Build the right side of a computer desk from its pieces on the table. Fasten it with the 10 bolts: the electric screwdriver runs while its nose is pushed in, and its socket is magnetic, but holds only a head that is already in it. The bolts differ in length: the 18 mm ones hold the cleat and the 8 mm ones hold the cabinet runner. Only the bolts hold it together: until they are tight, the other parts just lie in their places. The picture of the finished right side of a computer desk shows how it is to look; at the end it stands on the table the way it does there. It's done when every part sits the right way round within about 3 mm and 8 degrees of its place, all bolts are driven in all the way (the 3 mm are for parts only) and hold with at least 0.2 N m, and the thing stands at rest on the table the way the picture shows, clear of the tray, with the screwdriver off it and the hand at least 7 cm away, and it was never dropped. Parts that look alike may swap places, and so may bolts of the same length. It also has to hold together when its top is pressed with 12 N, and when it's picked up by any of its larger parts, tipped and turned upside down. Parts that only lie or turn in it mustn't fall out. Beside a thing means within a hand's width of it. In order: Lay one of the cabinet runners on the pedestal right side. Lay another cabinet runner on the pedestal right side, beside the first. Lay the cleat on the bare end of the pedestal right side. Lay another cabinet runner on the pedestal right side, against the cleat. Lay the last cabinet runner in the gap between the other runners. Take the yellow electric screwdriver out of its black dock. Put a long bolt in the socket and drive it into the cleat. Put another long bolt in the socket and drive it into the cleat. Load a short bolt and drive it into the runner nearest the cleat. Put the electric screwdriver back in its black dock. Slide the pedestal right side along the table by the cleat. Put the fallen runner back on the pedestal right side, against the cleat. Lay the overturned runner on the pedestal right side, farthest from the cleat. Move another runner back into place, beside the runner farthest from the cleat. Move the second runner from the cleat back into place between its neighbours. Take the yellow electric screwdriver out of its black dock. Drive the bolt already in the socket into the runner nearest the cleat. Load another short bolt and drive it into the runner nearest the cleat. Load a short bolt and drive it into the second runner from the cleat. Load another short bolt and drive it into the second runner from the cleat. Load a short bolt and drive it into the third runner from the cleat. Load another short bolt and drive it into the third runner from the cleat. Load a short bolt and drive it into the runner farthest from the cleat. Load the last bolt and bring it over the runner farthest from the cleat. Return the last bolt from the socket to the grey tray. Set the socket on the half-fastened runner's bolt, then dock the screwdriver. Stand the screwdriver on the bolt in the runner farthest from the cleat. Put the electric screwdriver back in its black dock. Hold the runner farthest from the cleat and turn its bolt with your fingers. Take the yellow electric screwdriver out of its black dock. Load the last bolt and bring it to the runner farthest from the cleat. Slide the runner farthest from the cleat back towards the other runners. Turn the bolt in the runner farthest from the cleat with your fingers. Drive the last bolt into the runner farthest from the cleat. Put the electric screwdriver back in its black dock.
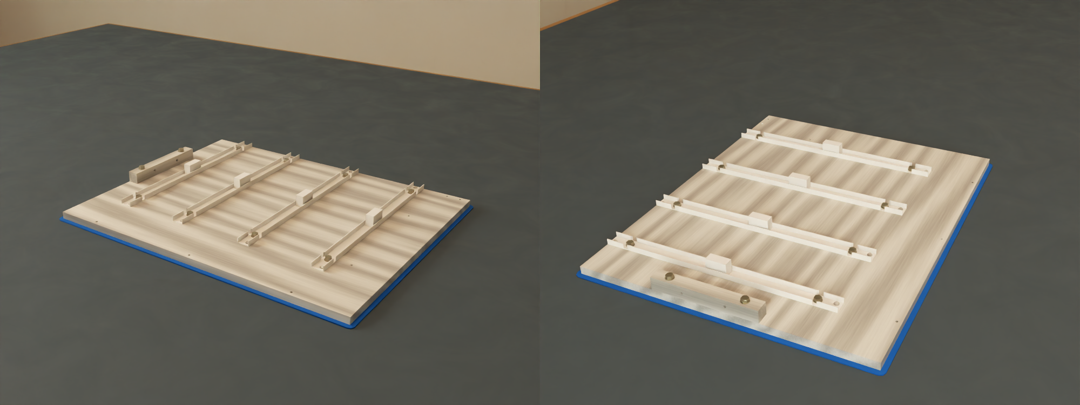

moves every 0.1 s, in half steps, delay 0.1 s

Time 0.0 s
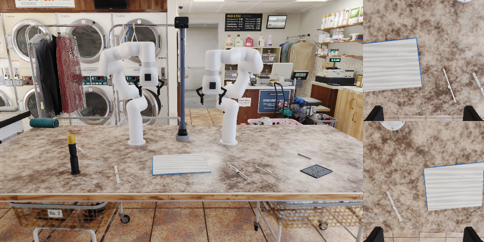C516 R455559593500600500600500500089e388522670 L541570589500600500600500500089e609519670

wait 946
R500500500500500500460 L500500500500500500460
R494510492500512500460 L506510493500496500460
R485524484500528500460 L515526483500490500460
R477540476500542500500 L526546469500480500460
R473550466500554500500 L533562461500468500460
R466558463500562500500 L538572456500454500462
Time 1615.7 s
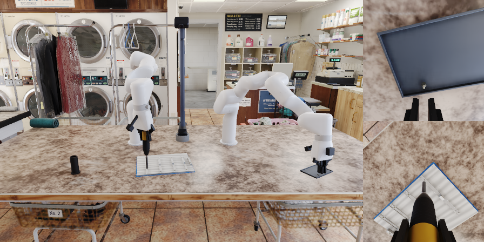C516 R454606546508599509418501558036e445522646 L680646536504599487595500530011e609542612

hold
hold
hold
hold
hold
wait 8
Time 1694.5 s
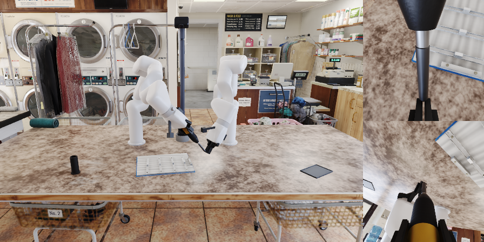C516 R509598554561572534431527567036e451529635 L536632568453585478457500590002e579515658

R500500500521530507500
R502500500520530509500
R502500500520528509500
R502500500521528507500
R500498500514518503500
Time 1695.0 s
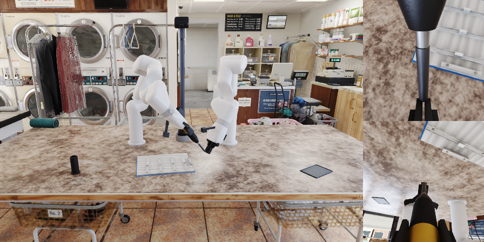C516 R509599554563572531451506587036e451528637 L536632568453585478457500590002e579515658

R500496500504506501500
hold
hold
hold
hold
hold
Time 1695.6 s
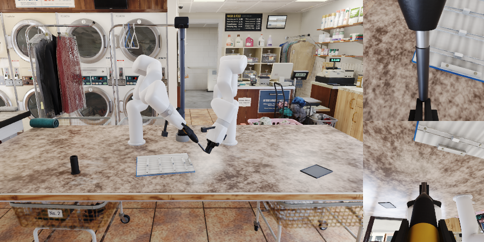C516 R508598554563572530458500591036e450527637 L536632568453585478457500590002e579515658

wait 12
L500500500498502500514
L500500500498502500508
L498500500500500500500
L500502500
hold
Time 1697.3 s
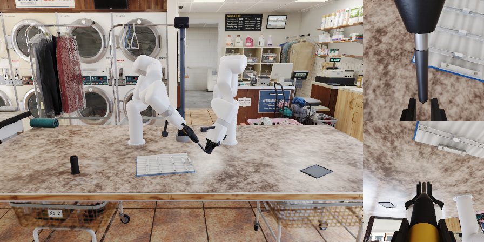C516 R508598554564571530458500591036e450527637 L536632568453585478458500591015e579515658

hold
hold
hold
hold
hold
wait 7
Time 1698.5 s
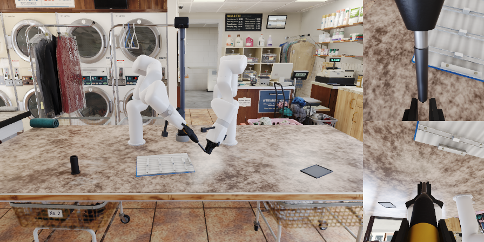C516 R508598554564571530458500591036e450527637 L536632568453585478458500591014e579515658

hold
hold
hold
hold
hold
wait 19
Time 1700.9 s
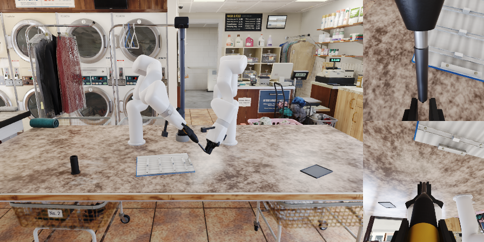C516 R508598554564571530458500591036e450527637 L536632568453585478458500591014e579515658

hold
hold
R496496501 L503500503
R481486501498496500500 L516504508
R466478506492492498500 L532502512500500498512
R448480520486486497500e469476525 L545486518503500495500e495500544
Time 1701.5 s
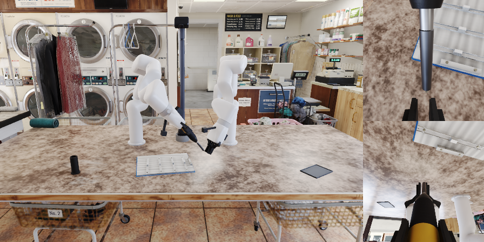C516 R506597555563572530456501590036e449527638 L539633569453585478458500591014e579515659

R442490533484482498500 L550464521504500491500
R449496530486484499500 L547440518508500484500
R459496523489488501500 L538422512512500478500
R463498524489488501500 L537412509513500474500
R456498526489488503500 L540414512513500474500
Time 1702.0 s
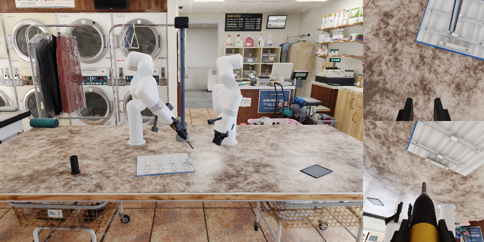C516 R493595562559575528444513582036e439520645 L550619573465592483458501591026e576516676

R438500534483486508500 L538414512513500474500e472514536
R425502545481482512500 L539412510515500475500
R418506547481480518500 L538414512515500475500
R419510550480480522500 L539420510512500476500
R419510550481482526500 L533430508512500478500
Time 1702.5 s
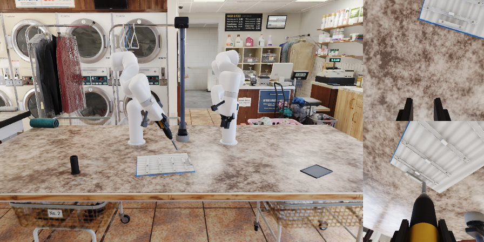C516 R474597572546586523431518570036e413516654 L561596577487599493457501590026e570520687

R416512545482486529500 L527444507511500482500
R423512543484488529500 L517462506507500487500
R426516541486490531500e455518548 L512474503504500491500
R433516535488494532500 L506488501
R447520530491496529500
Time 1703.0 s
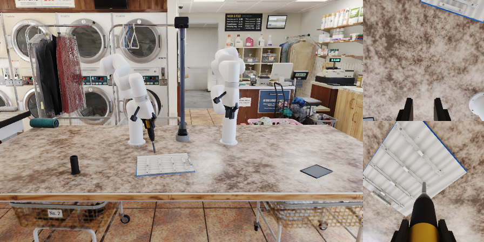C516 R453601584518598512420508559036e392520668 L567584578500600499457501590026e569520686

R469522517494498517500
R488522507
R498512501
R500502500
hold
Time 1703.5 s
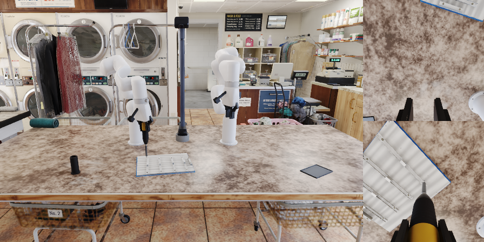C516 R447606587508599508418502558036e390521673 L567584579500600499457501590026e569520686

hold
hold
hold
hold
hold
hold
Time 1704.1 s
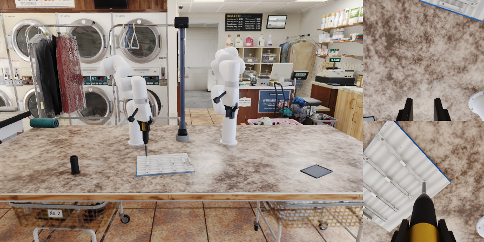C516 R447606587508599508418502558036e390521673 L567584578500600499457501590026e569520686

hold
hold
hold
hold
hold
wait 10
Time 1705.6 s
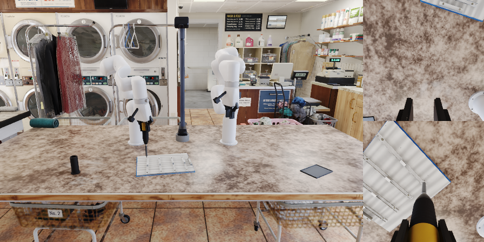C516 R447606587508599508418502558036e390521673 L567584579500600499457501590026e569520686

hold
hold
hold
hold
hold
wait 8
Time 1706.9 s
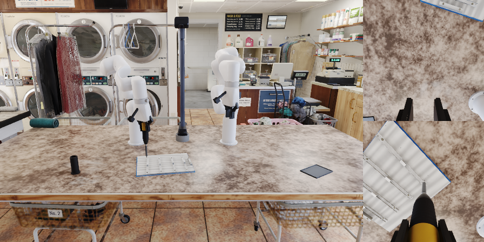C516 R447606587508599508418502558036e390521673 L567584579500600499457501590026e569520686

hold
hold
hold
hold
hold
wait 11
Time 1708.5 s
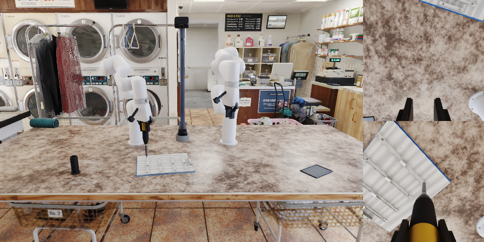C516 R447606587508599508418502558036e390521673 L567584579500600499457501590026e569520686

hold
hold
hold
hold
hold
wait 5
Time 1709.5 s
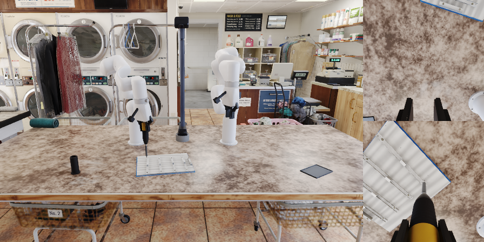C516 R447606587508599508418502558036e390521673 L567584579500600499457501590026e569520686

hold
hold
hold
hold
hold
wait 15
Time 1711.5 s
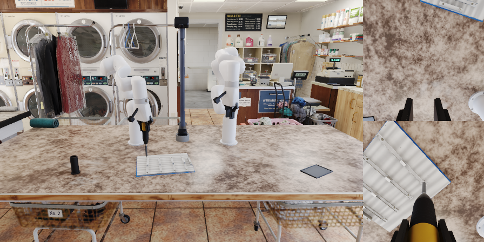C516 R447606587508599508418502558036e390521673 L567584579500600499457501590026e569520686

hold
hold
hold
hold
hold
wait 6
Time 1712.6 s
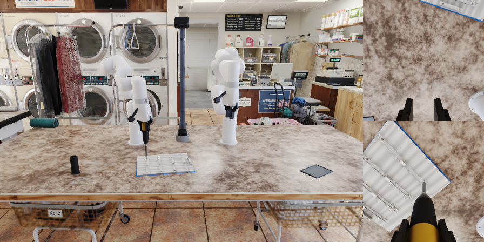C516 R447606587508599508418502558036e390521673 L567584579500600499457501590026e569520686

hold
hold
hold
hold
hold
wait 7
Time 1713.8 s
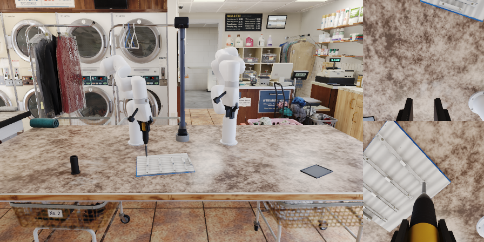C516 R447606587508599508418502558036e390521673 L567584579500600499457501590026e569520686

hold
hold
hold
hold
hold
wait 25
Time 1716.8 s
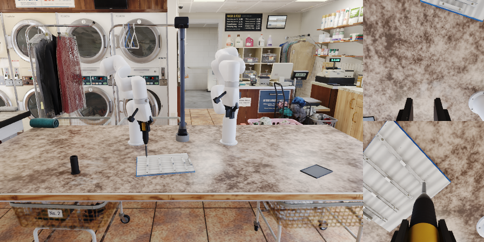C516 R447606587508599508418502558036e390521673 L567584579500600499457501590026e569520686

hold
hold
hold
hold
hold
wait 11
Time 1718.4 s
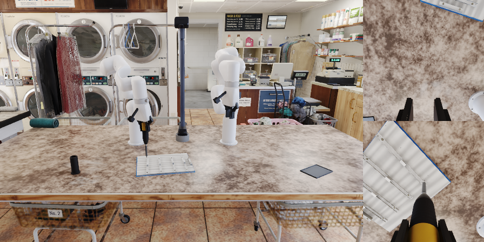C516 R447606587508599508418502558036e390521673 L567584579500600499457501590026e569520686

hold
hold
hold
hold
hold
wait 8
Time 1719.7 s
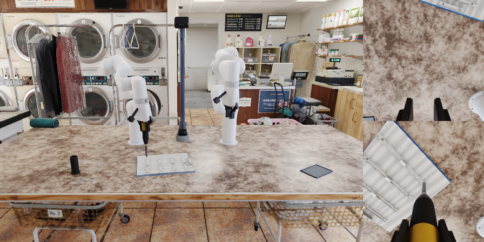C516 R447606587508599508418502558036e390521673 L567584579500600499457501590026e569520686

hold
hold
hold
hold
hold
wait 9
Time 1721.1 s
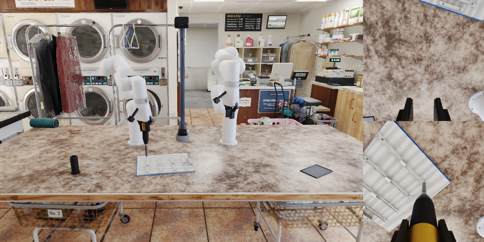C516 R447606587508599508418502558036e390521673 L567584579500600499457501590026e569520686

hold
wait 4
R498486500 L485504500500506500500
R496466499 L467510502500516500500e499500498
R480450491500506502500 L442518502500528498500
R453446482499514504500e489506512 L423526501500536500500
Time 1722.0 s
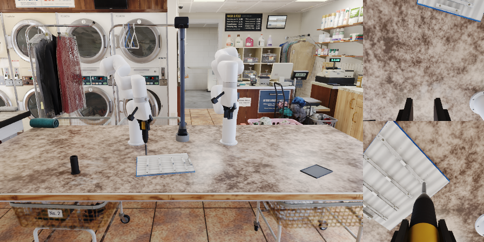C516 R447603587508599508418502558036e389522673 L563585579500600500463500593026e569520685

R430446474499520504500 L409534502500542500500
R419448469499524504500 L404538503500544500500
R416454466499524504500 L402538504500546500500
R416458466497524505500e505498505 L404536505500544502500
R414460466497524505500 L406540505500544502500
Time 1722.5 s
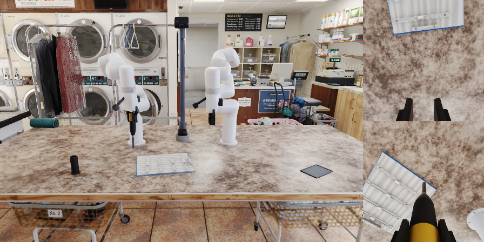C516 R426588579505600505432500573036e389522678 L536595579501600500505500600026e573517677

R412462465497524505500 L408540504498544500500
R414466466497526503500 L406542503500544500500
R414468466497526503500e514492487 L404542503500544502500
R419472469497524503500 L406546503500544502500
R429478472497520503500 L402548502498546501500
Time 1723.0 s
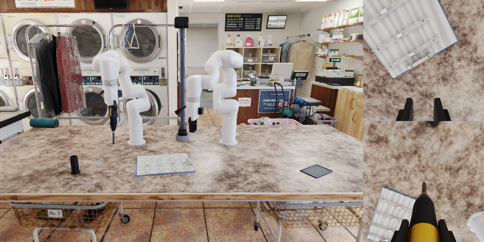C516 R405580571503600502449500586036e392521676 L513606580501600500541499591026e575515663

R448486479499514504500 L409546502498542501500
R463490484499510504500 L408548506500542502500
R480492491498506501500 L408550504500544500500e484540393
R490496498 L409552500498542500500
R498498500 L407552499498542501500
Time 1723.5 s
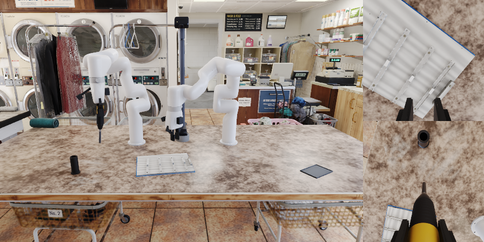C516 R391577566500600500461500592036e396519673 L487619581500600501575499566026e573522634

L407554501498542501500
L413556501498540500500
L411558502500542500500
L419552500498538501500
L434544500498532501500
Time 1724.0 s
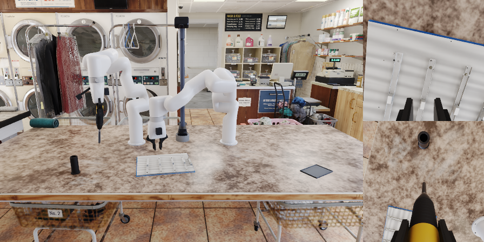C516 R391577566500600500461500592036e395519673 L462634582500600501595499531026e557539615

L447534499498526501500
L465526499498518500500
L480514497498510501500
hold
hold
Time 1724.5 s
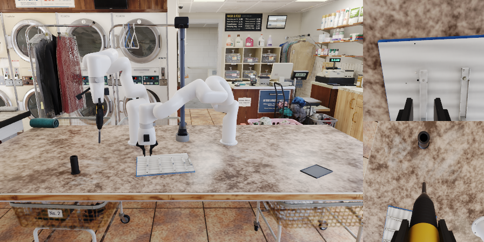C516 R391577566500600500461500592036e396519673 L449642583500600500599500510026e547550612

hold
hold
hold
hold
hold
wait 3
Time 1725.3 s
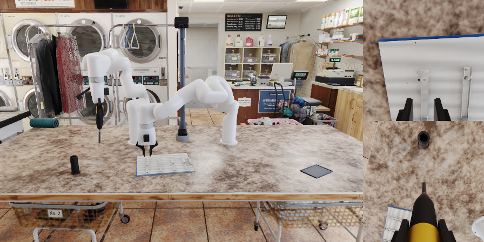C516 R391577566501600500461500592036e396519673 L449642582499600500599501510026e547550612

hold
hold
hold
hold
hold
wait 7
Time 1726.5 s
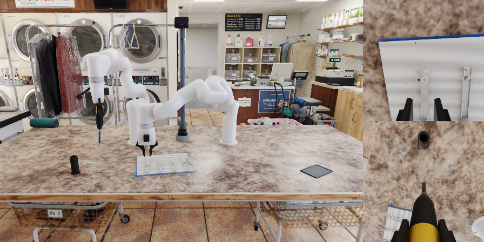C516 R391577566501600500461500592036e396519673 L449642582499600500599501510026e547550612

hold
hold
hold
hold
hold
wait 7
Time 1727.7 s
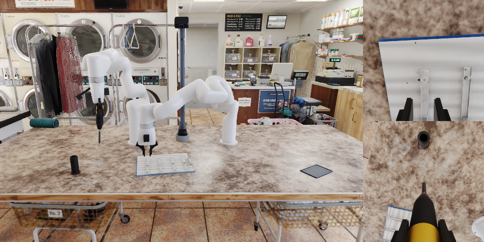C516 R391577566501600500461500592036e396519673 L449642582499600500599501510026e547550612

hold
hold
hold
hold
hold
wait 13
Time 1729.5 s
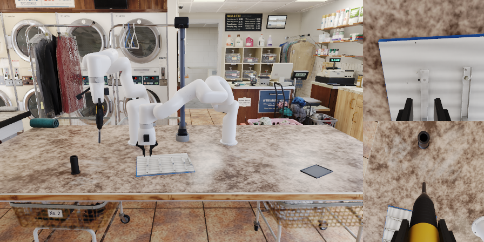C516 R391577566501600500461500592036e396519673 L449642582499600500599501510026e547550612

hold
hold
hold
hold
hold
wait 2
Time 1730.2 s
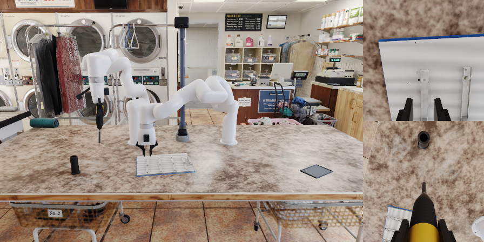C516 R391577566501600500461500592036e396519673 L449642582499600500599501510026e547550612

hold
hold
hold
hold
hold
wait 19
